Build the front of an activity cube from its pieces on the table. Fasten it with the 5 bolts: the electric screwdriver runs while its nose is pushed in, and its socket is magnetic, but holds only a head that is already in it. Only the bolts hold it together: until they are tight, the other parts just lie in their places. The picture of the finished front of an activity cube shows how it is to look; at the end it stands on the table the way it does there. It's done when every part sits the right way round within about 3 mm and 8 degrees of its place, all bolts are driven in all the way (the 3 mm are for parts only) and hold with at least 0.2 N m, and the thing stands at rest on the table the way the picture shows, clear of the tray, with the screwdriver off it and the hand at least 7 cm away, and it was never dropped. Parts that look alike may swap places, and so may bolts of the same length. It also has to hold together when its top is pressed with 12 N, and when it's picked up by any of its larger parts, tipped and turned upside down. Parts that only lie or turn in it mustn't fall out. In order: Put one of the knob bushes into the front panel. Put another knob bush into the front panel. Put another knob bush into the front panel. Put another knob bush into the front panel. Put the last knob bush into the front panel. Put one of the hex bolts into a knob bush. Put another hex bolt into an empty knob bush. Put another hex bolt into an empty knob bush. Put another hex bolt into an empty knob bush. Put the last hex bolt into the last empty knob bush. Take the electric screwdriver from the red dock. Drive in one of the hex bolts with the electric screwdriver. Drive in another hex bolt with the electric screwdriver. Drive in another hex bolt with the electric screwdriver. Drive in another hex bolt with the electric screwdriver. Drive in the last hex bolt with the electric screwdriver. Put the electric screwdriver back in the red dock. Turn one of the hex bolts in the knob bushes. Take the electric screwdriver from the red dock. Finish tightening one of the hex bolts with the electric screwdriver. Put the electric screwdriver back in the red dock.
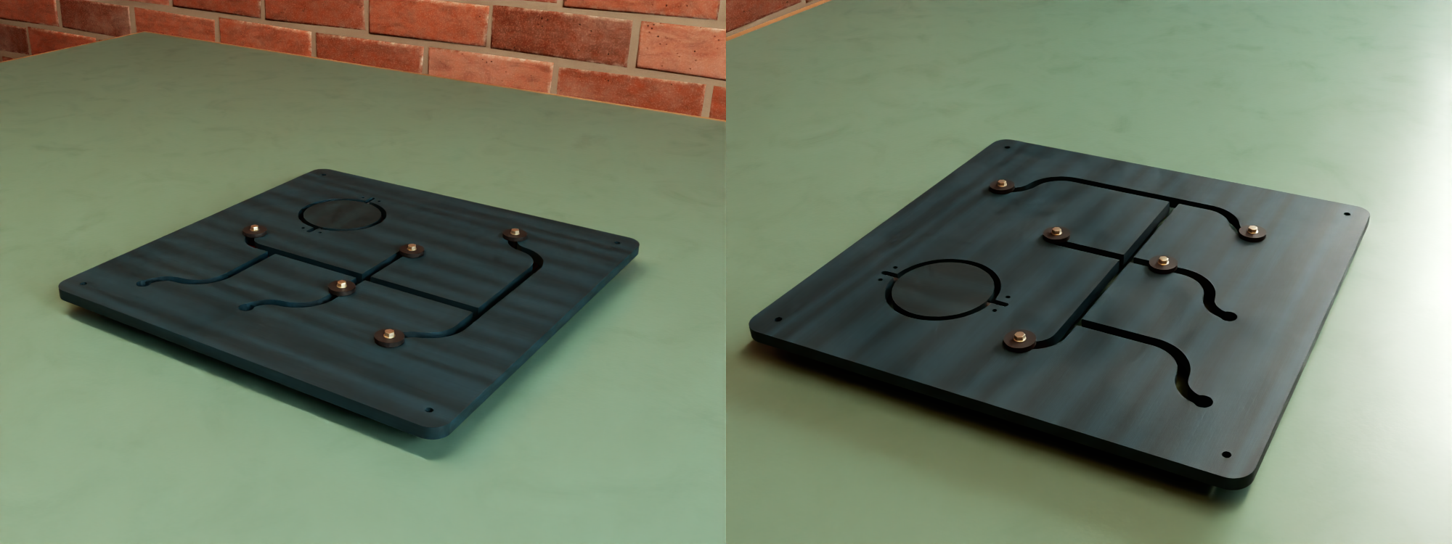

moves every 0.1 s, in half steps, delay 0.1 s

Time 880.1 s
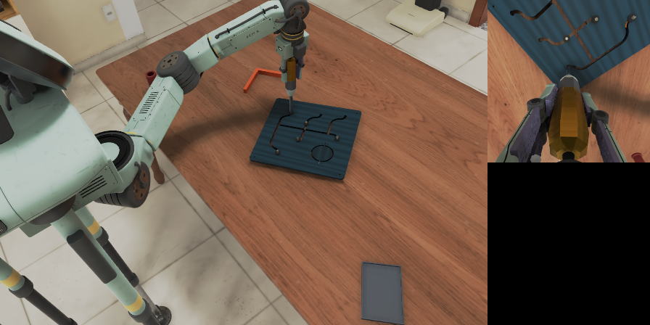C549 R512706512494599509416500446033e433674483

hold
hold
R500512502
hold
hold
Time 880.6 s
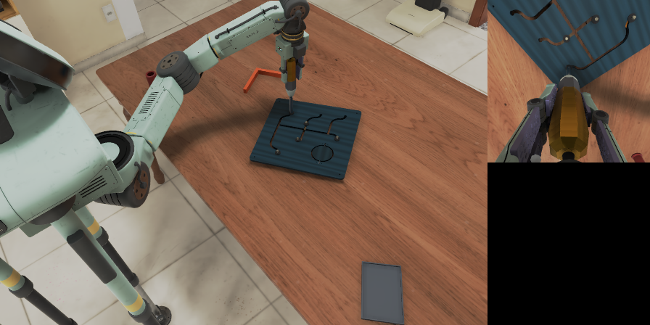C549 R512706512494599509416500446033e433674483

hold
R500512500
hold
hold
R500512502
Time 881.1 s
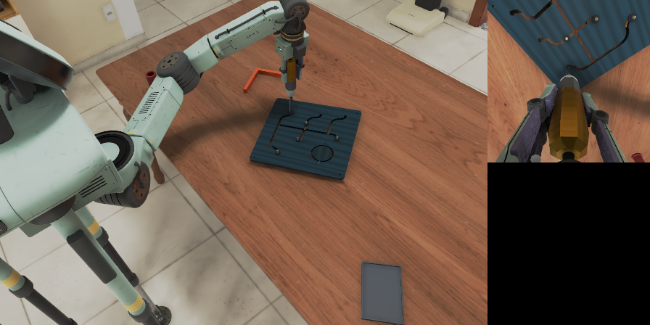C549 R512706512494599509416500446033e433674483

hold
hold
hold
R500512500500502500500
hold
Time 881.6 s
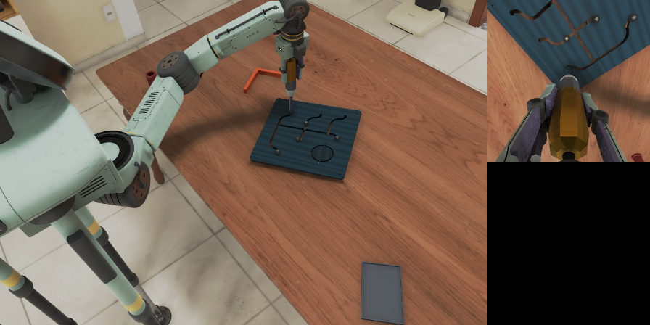C549 R512706512494599509416500446033e433674483

hold
hold
hold
Re516552498
hold
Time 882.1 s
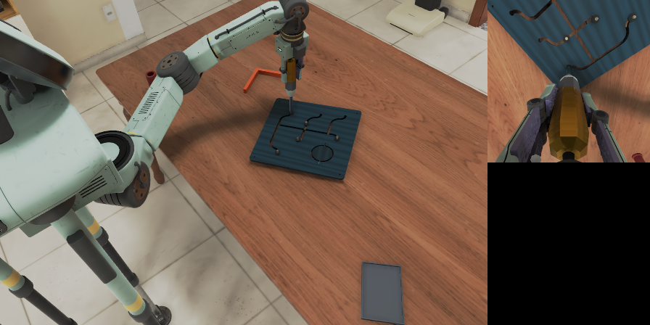C549 R512706512494599509416500446033e433674484

hold
R500512502
hold
hold
hold
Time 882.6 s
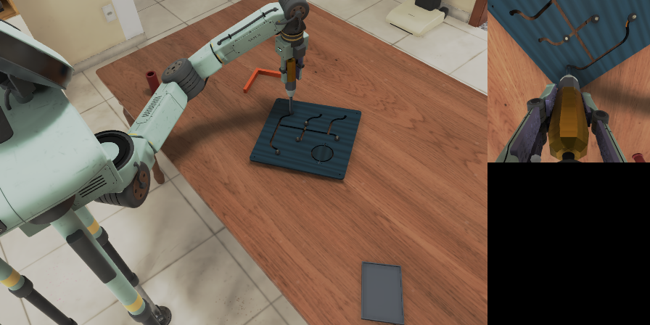C549 R512706512494599509416500446033e435680483

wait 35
R500510500
R500502500
R503496495502500502500e500490500
R511498485510500508500e509480496
R519504475517500512500e520474489
R525506468520500518500e533470484
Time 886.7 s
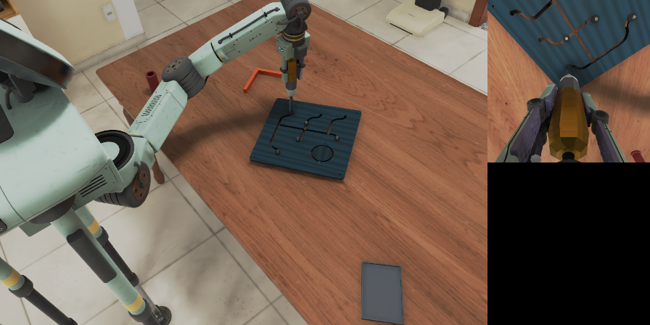C549 R513705511492599512416500446033e436678483

R527506467523500519500e539468481
R529508465525500519500e544466476
R527512467525500519500e543472472
R526512469522500517500e543474472
R519512475517500512500e533478476
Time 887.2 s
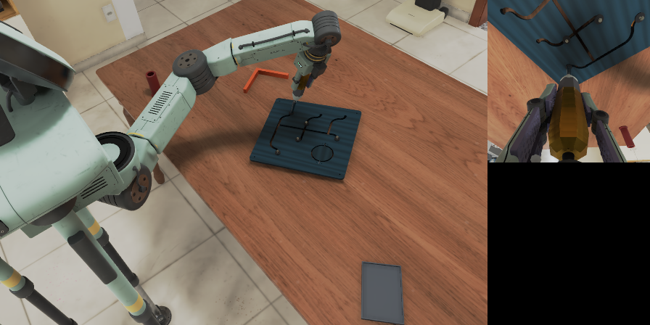C549 R521707501473589536416496446033e449668475

R512510483512500509500
R509504488508500506500e517490486
R508492492
R506478492498500498500e503478493
R507460494492500494500e496464493
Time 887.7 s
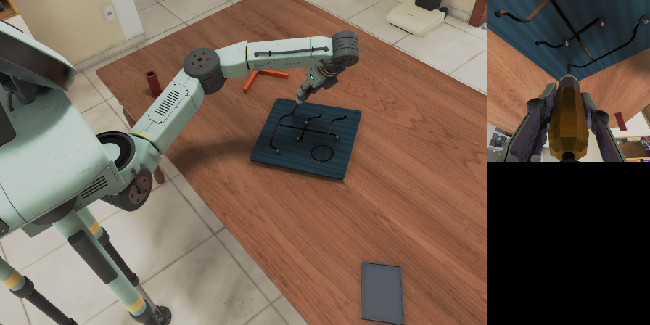C549 R524709498467584543417495445033e454665472

R505454495487502489500e487456495
R502464498480500484500e474464502
R498474502475500481500e467476510
R497480507473500480500
R495486505473500481500
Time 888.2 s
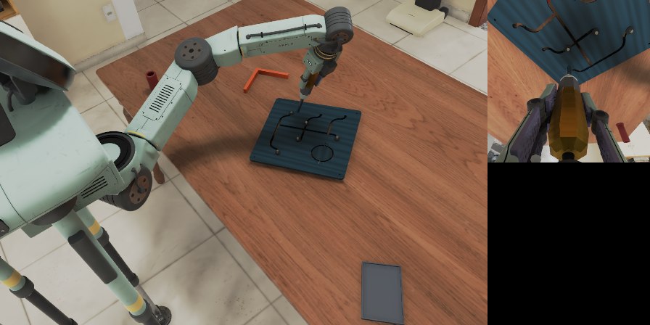C549 R524700497479594528416497446033e448657473

R495492505473500481500
R495500505478500483500e470510519
R497510505483500488500
R498516502490500492500
hold
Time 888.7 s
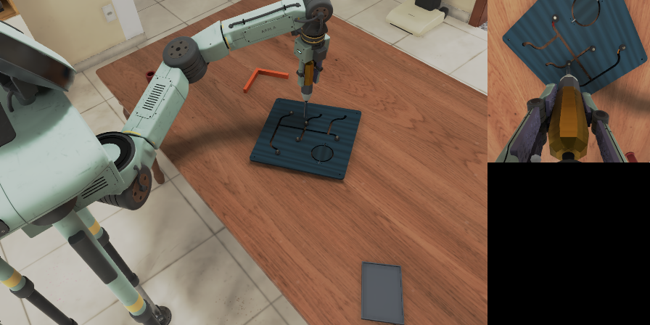C549 R524700498493599508416499446033e441660477

hold
hold
R500498500
hold
hold
hold
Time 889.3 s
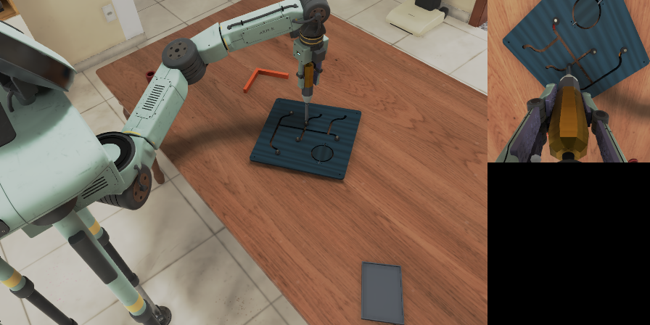C549 R524701498494600508416499446033e441661478

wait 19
R498500498
R497504497
R497506497
R500504498
hold
R500500500
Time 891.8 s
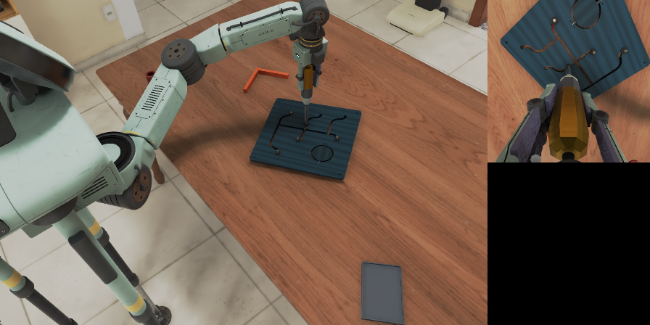C549 R523703498494600508416499446033e440662478

R500502500
hold
hold
R500500498498500500500
hold
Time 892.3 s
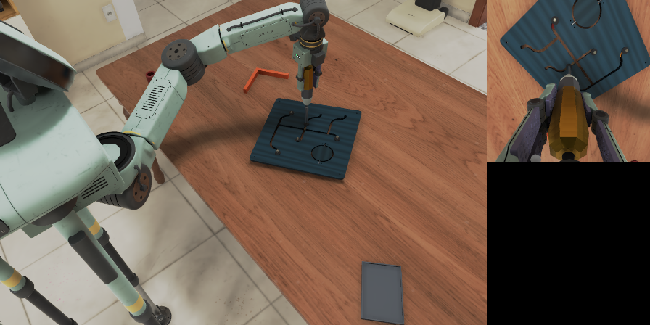C549 R523704498494600508416499446033e440662478

hold
hold
Re514562509
hold
hold
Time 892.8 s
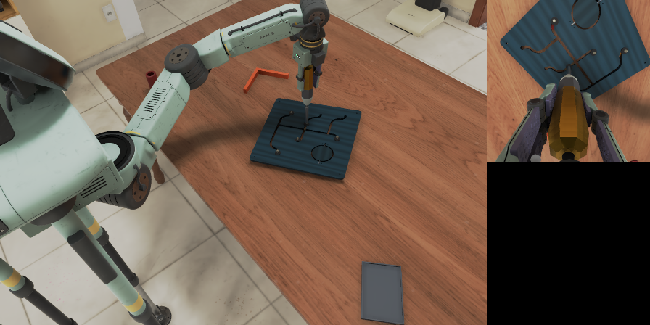C549 R523704498494600507416499446033e442669479

hold
hold
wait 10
R500504500
R500506500
R500508500
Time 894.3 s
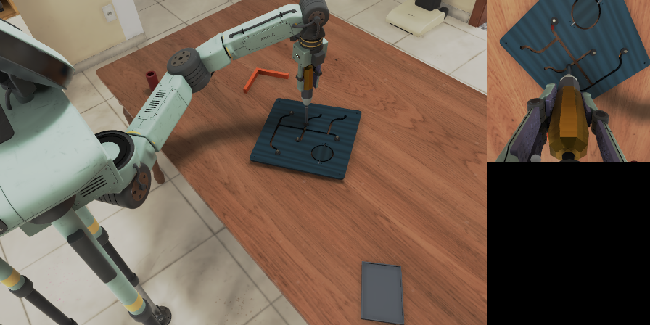C549 R523703498494600507416499446033e442670479

R500508500
R500508500
R500508500
R500510500
hold
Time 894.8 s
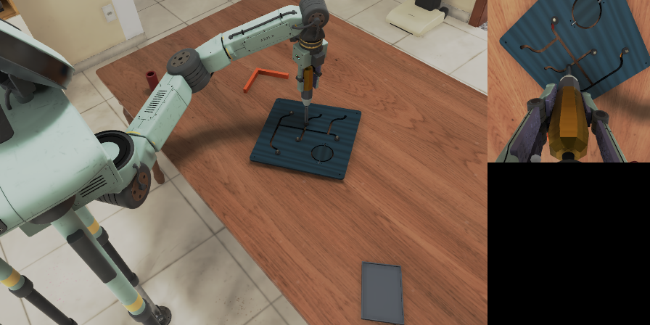C549 R523704498494600508416499446033e441670480

R500508500
hold
R500510500
hold
R500510500
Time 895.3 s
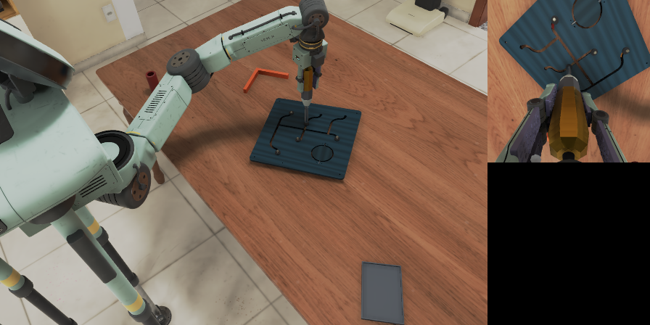C549 R523705498494600508416499446033e441670480

R500510502
hold
R500510502
hold
hold
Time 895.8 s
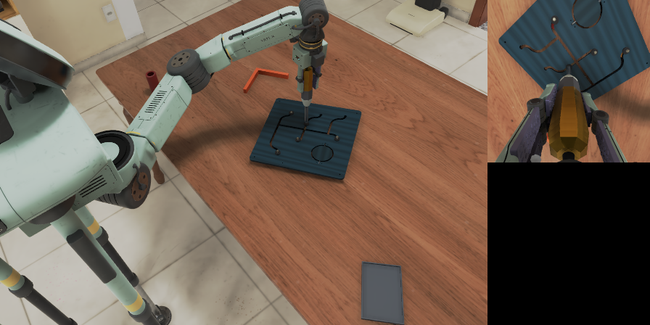C549 R523705498494600508416499446033e442671480

R500512500
hold
R500510502
R500510502
hold
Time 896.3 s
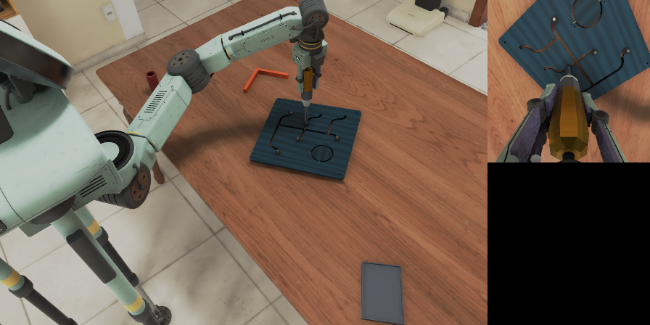C549 R523705498494600508416499446033e441671480

R500510500
hold
hold
R500512500
hold
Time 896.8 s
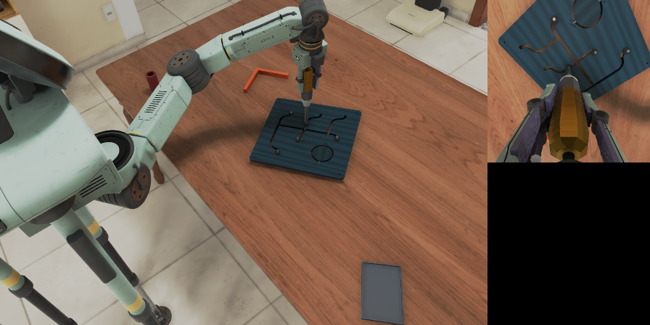C549 R523705498494600507416499446033e441671480

hold
R500510502
hold
hold
R500510500
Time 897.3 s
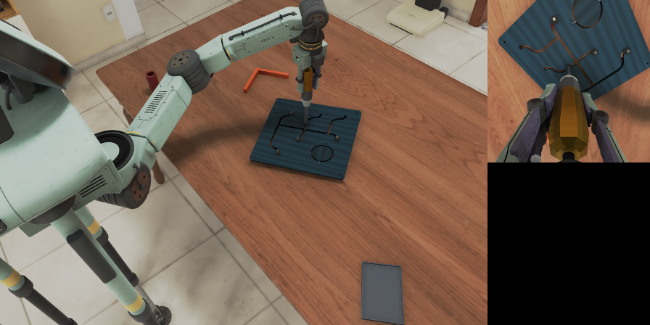C549 R523705498494600507416499446033e441671480

hold
R500512502
hold
hold
R500510500
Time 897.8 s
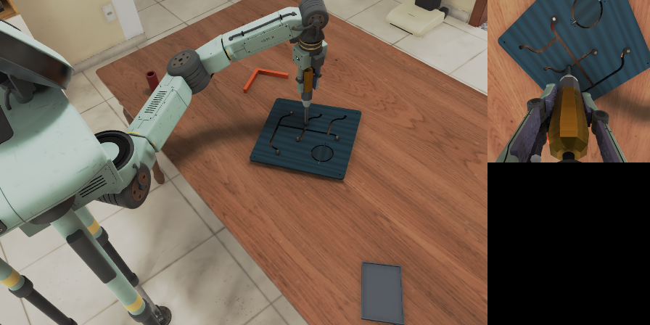C549 R523706498494600507416499446033e441671480

hold
hold
R500510502
hold
R500512500
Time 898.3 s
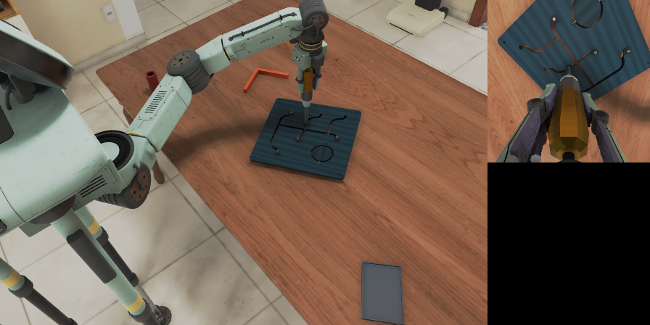C549 R523706498494600507416499446033e441671480

hold
hold
R500510502
hold
hold
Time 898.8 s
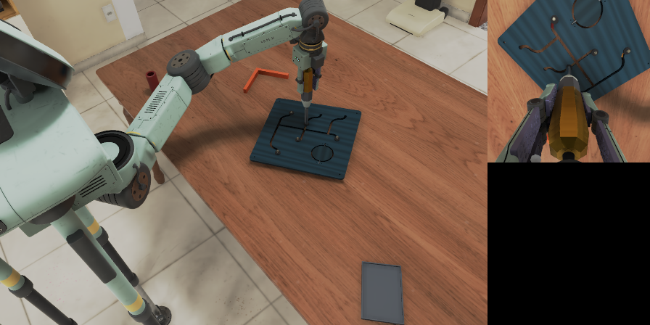C549 R523706498494600508416499446033e441671480

R500510500
R500512500
hold
R500512502
hold
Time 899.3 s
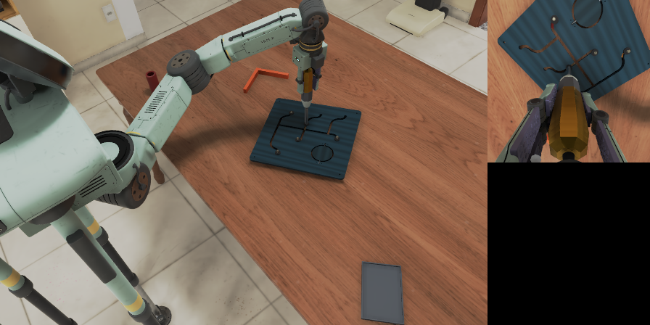C549 R523706498494600508416499446033e441671480

R500510502
hold
hold
hold
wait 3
Re520564498
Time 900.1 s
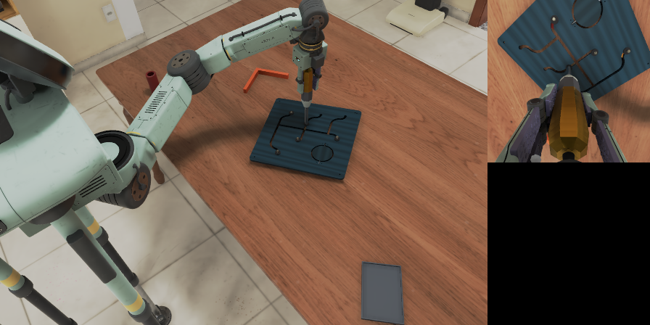C549 R523706498494600507416499446033e441671480

hold
R500514502
hold
hold
hold
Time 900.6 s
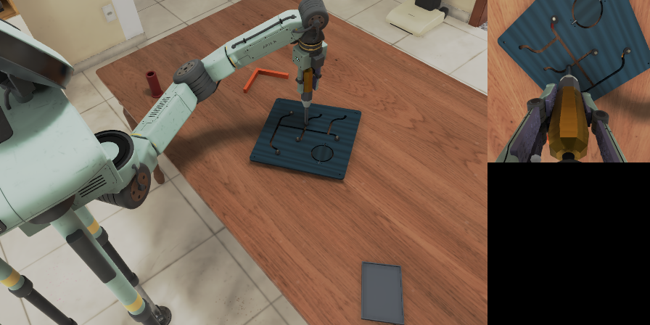C549 R523706498494600507416499446033e444679479

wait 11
R500508500
R500502500e496492501
R505496497501500504500e503478497
R514496489507500511500e519466485
R524502478514500517500e537460475
R531504472519500522500e553458463
